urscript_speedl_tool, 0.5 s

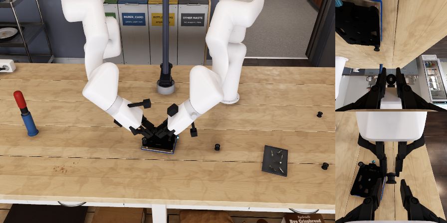R -86 777 856, 71 70 -3, -4 0 -100, 40. L -26 783 853, -71 70 3, -4 0 -100, 21. Camera 936, 0 63 78, 100 1 0

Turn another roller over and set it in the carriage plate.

speedl(in_tool([0.000, 0.000, 0.000, 0.00, 0.00, 0.00]), a=5) # right
rq_move(226) # right
speedl(in_tool([0.000, 0.000, 0.000, 0.00, 0.00, 0.00]), a=5) # left
rq_move(226) # left
